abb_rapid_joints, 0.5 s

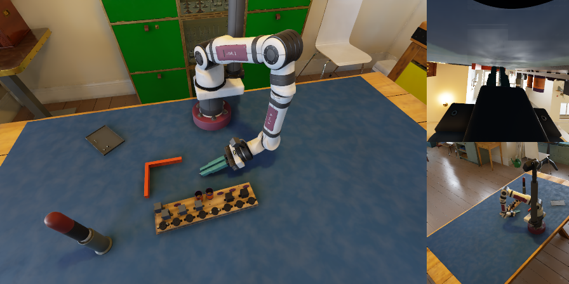R joints -27 62 118 -87 76 -22, 285 -78 18, 4 -90 -43, 100 5 -1, 6. Camera 654 -95 614, -63 9 -77, 18 98 -3
MoveAbsJ [-27.1,62.2,117.9,-86.6,75.9,-22.0], vmax, fine, tool0;
g_MoveTo 6.0;

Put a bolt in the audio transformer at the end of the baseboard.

MoveAbsJ [-19.9,51.9,116.7,-70.2,72.0,-41.4], vmax, fine, tool0;
g_MoveTo 0.0;
